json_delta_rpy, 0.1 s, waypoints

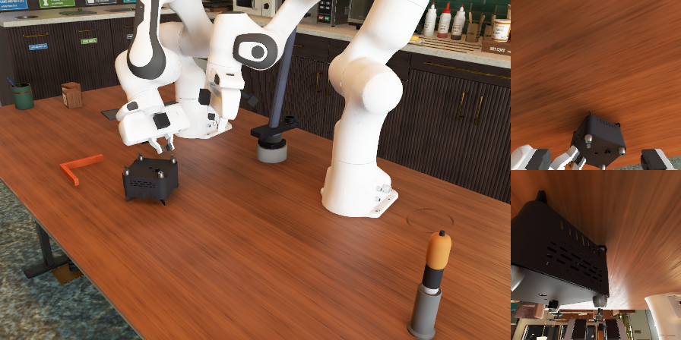R 367 -50 878, 1 62 -79, -100 0 -1, 15. L 256 41 955, 16 -7 -99, 38 93 0, 80. Camera 975 980 1368, -61 -66 -43, -74 67 1

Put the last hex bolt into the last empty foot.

{"right": {"position": {"x": 40.0, "y": -100.6, "z": 9.8}, "rotation": {"roll": -8.3, "pitch": 2.1, "yaw": -1.1}, "grip": 0.18}, "left": {"position": {"x": 0.1, "y": 0.0, "z": -0.1}}}
